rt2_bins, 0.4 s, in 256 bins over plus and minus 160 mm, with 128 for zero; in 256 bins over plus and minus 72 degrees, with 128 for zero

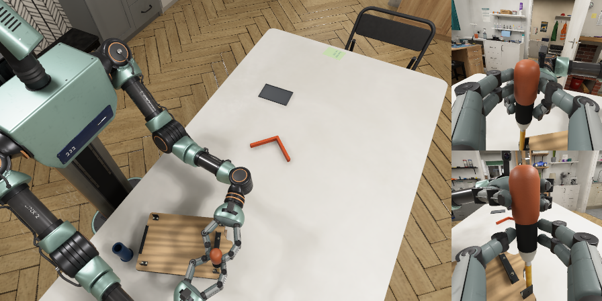R 664 -110 207, 13 99 -2, 99 -13 0, 27, tips 0 -22 146, 12 22 146, -12 22 146. L 664 -97 254, 21 -98 0, -98 -21 4, 27, tips 0 22 144, 12 -22 146, -12 -23 146. Base. Camera 833 -250 1088, -32 46 -83, 86 51 -5

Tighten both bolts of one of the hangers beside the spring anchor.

0 128 128 130 128 128 128 166 128 120 128 128 134 128 128 133 128 128 128 129 128 128 128 230 128 128 128 128 128 128 128 128 128 128 128 128
